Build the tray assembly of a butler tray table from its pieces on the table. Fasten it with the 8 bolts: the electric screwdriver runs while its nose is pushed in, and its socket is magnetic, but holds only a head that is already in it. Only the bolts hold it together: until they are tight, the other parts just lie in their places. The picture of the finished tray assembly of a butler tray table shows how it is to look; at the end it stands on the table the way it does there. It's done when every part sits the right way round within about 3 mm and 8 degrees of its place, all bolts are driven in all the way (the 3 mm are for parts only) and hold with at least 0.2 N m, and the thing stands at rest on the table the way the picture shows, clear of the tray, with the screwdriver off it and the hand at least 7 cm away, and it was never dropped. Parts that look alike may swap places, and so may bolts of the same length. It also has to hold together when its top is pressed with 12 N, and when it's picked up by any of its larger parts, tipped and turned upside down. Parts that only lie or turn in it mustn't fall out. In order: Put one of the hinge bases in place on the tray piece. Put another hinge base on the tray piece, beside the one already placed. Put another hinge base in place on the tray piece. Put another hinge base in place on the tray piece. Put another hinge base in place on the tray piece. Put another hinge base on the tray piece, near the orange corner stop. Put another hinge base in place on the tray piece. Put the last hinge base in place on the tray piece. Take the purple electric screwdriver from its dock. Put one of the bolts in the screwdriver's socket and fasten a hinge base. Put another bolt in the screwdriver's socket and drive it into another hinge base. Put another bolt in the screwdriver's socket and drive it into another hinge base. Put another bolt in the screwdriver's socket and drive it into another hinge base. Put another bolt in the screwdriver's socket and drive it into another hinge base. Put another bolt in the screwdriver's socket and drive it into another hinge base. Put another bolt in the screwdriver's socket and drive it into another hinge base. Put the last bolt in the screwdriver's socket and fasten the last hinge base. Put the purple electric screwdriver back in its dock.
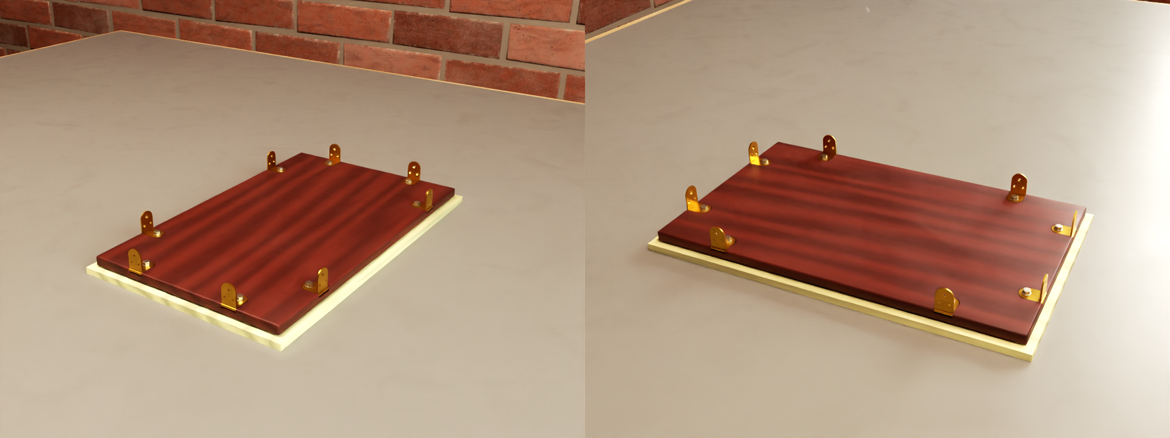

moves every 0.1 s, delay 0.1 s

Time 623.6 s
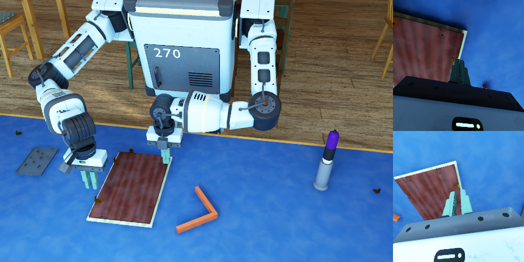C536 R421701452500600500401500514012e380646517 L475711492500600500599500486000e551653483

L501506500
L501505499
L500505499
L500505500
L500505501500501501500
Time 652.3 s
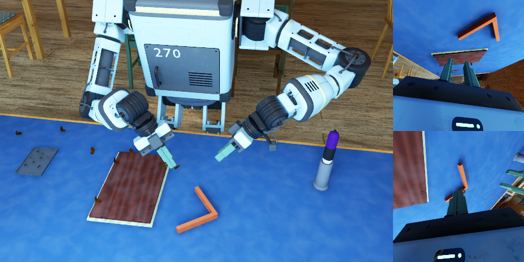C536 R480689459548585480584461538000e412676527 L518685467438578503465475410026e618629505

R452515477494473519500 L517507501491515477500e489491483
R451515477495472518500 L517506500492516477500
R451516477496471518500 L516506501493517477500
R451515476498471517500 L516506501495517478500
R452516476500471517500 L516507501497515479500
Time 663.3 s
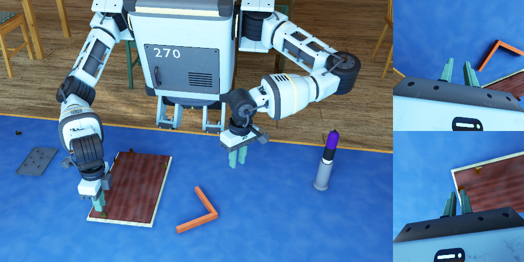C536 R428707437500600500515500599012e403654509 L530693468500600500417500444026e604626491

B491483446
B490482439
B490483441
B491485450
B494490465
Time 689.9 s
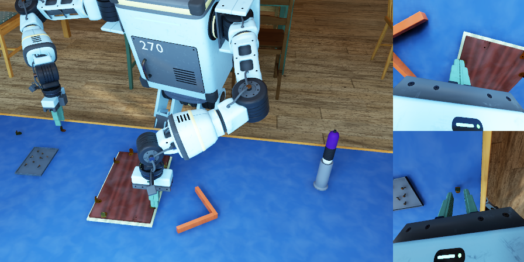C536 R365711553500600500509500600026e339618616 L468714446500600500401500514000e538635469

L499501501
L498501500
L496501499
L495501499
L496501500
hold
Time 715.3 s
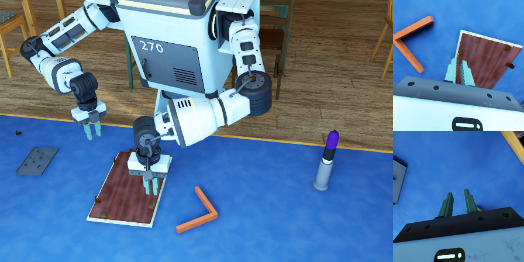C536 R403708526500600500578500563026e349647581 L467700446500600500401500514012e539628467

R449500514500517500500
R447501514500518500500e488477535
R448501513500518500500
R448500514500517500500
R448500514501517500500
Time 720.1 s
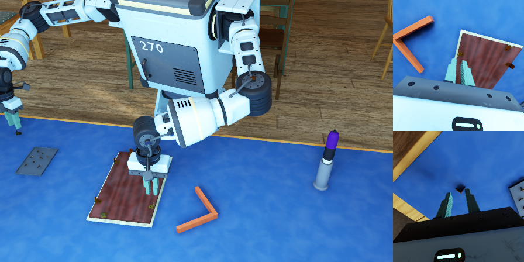C536 R323712548500600500581500442031e341626617 L467700446500600500401500514012e539629467

R497505499500541500500
R497507499500535500500
R498509499500524500500
R499511499500515500500
R499512500
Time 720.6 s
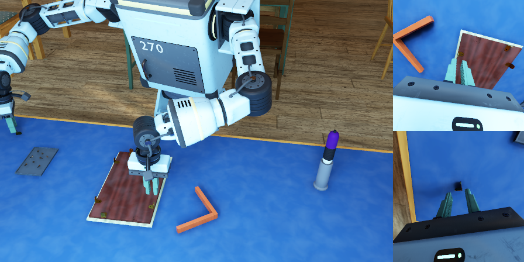C536 R321715547500600500528500404031e341629615 L467700446500600500401500514012e539629467

R499510500
R500506500500500500500
R500503500500500500469
hold
hold
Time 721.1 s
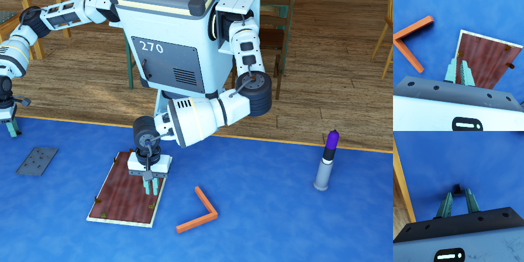C536 R321719547500600500522500402031e341631613 L467700446500600500401500514012e539629467

hold
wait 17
R500499500
R500496500
R500491500
R503484498499501499500
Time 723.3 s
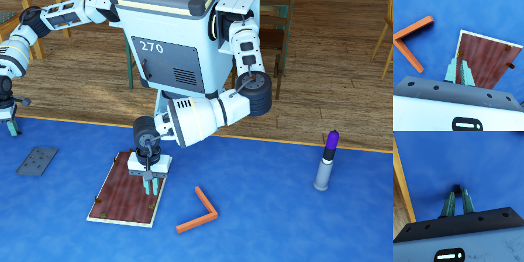C536 R321719547500600500522500402018e341631614 L467700446500600500401500514012e539629467

R508479495499502498500
R518480489498503496500
R528484483498505493500
R537489478497507491500
R544493474496508489500e500503490
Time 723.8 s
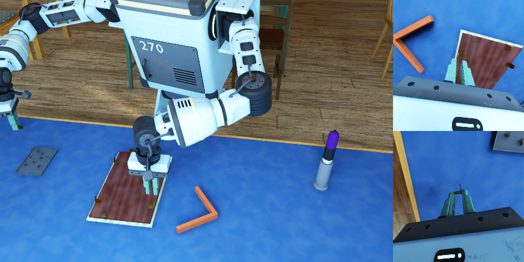C536 R328710543506600497517496402018e341628615 L467700446500600500401500514012e539629467

R546494471496509489500
R546492470497509489500
R546493472497508488500 L497500504501497501500
R544491473497508488500 L492495507502492504504
R544491473498508488500 L484490514505485507500
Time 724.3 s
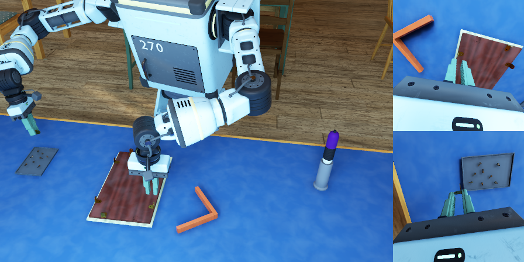C536 R352705528525596488499488401018e341632608 L467700446499600501401499513012e539628467

R544492473498508488500 L476485521508477510497
R544491473498508488500e502510483 L469481527511471513500
R543490473498508488500 L465479530513468514500
R545489472498507488500 L463477533516467513500e500506501
R545489473499507488500 L462474533518468512500
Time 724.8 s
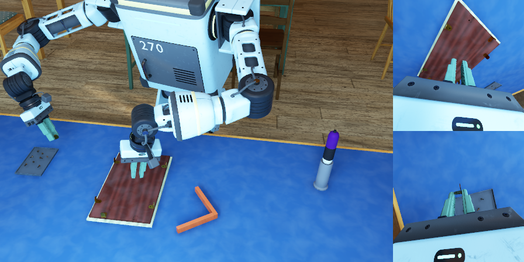C536 R376701513543588480481487403018e342638599 L453692458477597512407482468013e541631468

R544489474500507488500 L463477533520469511500
R544490474500507487500 L464479533522470510500
R544489473499507487500 L466481530522473509500e494510503
R544489474500507487500 L468485527520478508500
R543489475500506488500 L474495521514485505500
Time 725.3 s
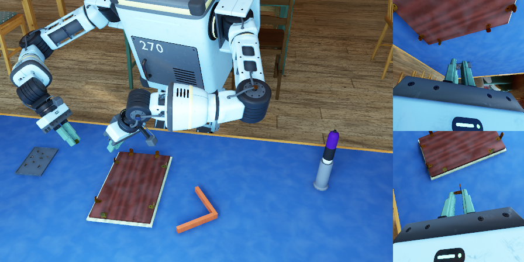C536 R400695498559576473466492406018e347646587 L433680475449583524444490418013e538636469

R539492477500505489500e512511478 L481505514508491503500
R528494482500504492500 L487508508
R517497489500503495500 L492507504
R508498495 L496503501500500500500
L499501500
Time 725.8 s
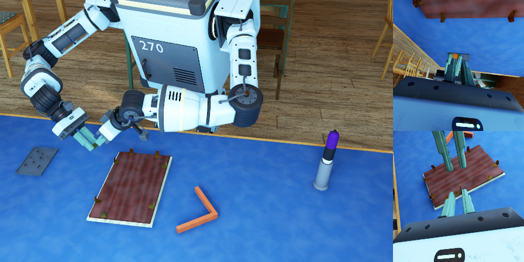C536 R418691488569565468458500409018e353652577 L424681482441576527458500409013e533640470

hold
hold
hold
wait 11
L499502500
L497504501501501501500
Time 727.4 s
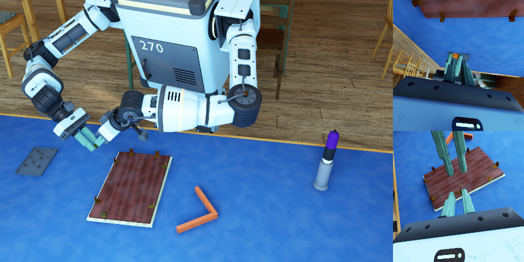C536 R418691487569565467457500410018e353652577 L423681482441576527458500409013e533641471

L495507502
L493509503502501500500
L492509504502502500500
L492508503
L494505502
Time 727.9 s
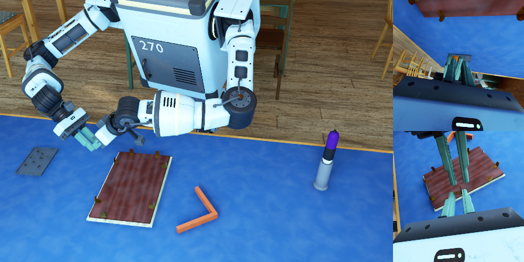C536 R418691487569565467457500410018e353652577 L420685484441575531456502410013e530643472

L497504502
L499503501
hold
hold
L500500500500500500487
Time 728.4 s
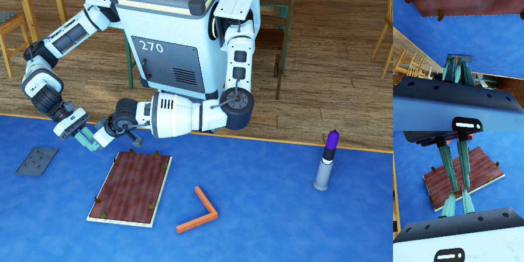C536 R418691487569565467457500410018e353652577 L419687484441575531456502410013e528644472

hold
hold
hold
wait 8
R501500501500500500515
R501500501500500500513
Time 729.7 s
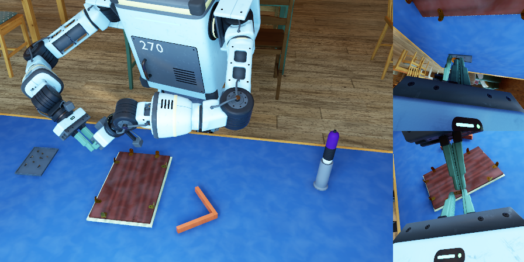C536 R418691487569565467457499410018e353652577 L419687485441575531455502411000e528644472

hold
hold
R499500500
R497498501 L501498499
R494495503 L504496497
R490492506500499501500 L510496491500499498500
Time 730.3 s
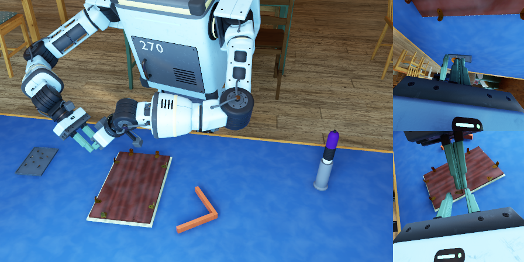C536 R418690488569565467457500410031e353652578 L419686484441575531456502410000e528644472

R485490510499497504500 L515497484499498495500
R482491515498493509500 L519503475498497491500e505485494
R480495519496489515500 L523510466497496486500
R480500521495485520500 L525515461496494484500
R481504521495481524500 L525517459495494483500
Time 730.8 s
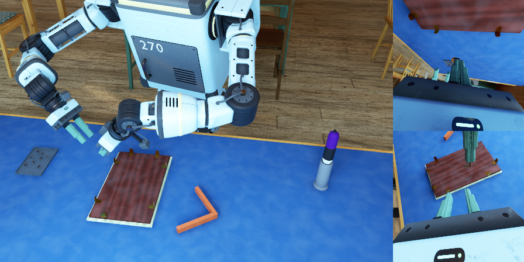C536 R410686494562573471467491406031e348646582 L428687473450583526460505408000e531639470

R481505522496479525500 L525517457495494483500
R481505523498477525500 L526517456494493483500
R480504524500476524500 L527517457493492483500
R479503524501476523500 L527517459493493484500
R479504524502476522500 L526517461493493485500e486492499
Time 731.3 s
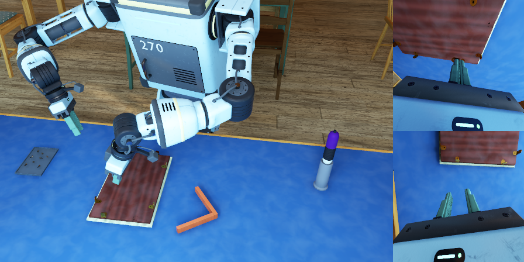C536 R400688506533593485513480403031e345638583 L442696450476596512474506404000e527634469

R480504523504476520500 L525517464493493485500
R483505520505479517500 L520515470494495488500
R487507515504485513500 L514515479496496492500
R492508509503491508500 L508513488
R497506504502496503500 L503509495499499498500
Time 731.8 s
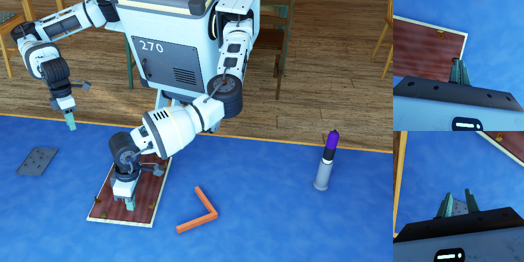C536 R390691518503600498554497416031e344635582 L453705433498600501485501401000e519632469

R499503501 L500505498
R500502501500499500500
Re499496499 L500500500
hold
hold
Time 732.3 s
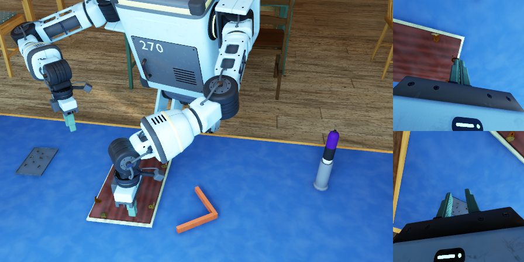C536 R389693519501600500558500418031e344634582 L454708432500600500486500401000e518634470

hold
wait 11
L500501500
L500503500
L500505500
L499506499
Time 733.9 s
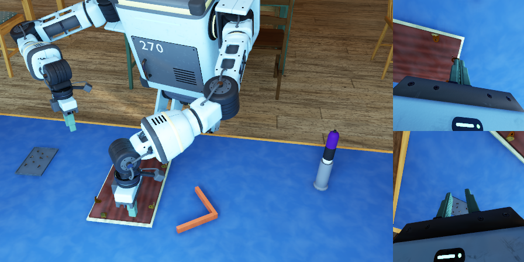C536 R389693519501600500558500418031e344634582 L454709432500600500486500401000e518634470

L499506499
L499505500
L499505500
L499506500
L499506500
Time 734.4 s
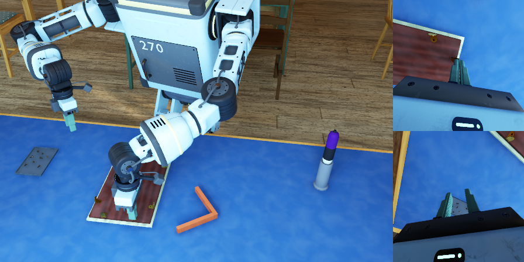C536 R389693519501600500558500418031e344634582 L453712431500600500486500401000e516635471

L500506500
L500506500
L500506500
L500500500
hold
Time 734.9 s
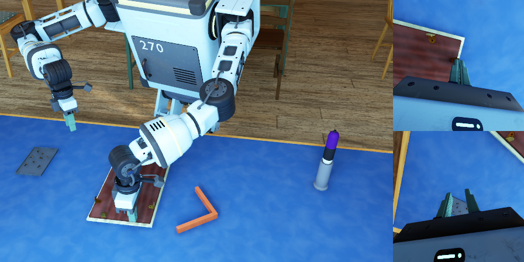C536 R389693519501600500558500418031e344634582 L453714431500600500486500401000e515637472

hold
hold
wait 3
L499500501
hold
L500501500
